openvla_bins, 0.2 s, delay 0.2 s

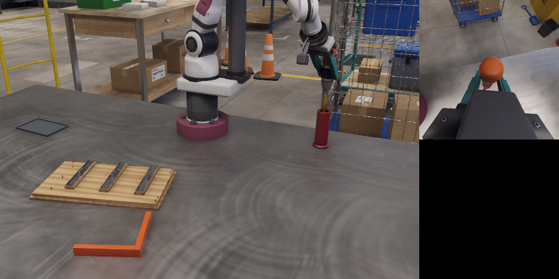R 335 -186 1220, 43 53 73, 73 28 -63, 34. Camera 1318, -1 -91 -41

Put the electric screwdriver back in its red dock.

128 143 134 128 128 128 1
